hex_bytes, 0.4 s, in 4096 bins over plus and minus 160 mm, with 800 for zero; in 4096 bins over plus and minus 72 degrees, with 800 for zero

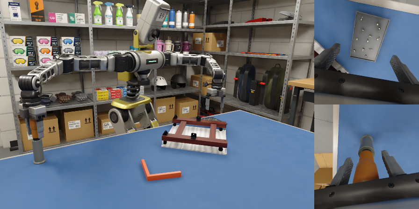R -493 376 903, 0 100 0, 85 0 -53, 64. L 371 405 1441, -1 100 0, 88 1 47, 110. Base. Camera 507, 0 26 96, 100 -1 0

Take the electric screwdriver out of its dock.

7FF7FA82B800800800C94800800800800800800009800800800
